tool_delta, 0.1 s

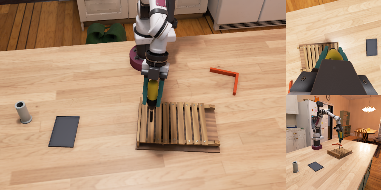R 29 755 664, -9 94 -33, -98 -2 21, 34. Camera 995, 0 74 68, 100 0 0

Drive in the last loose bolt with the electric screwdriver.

R496453509502501496466
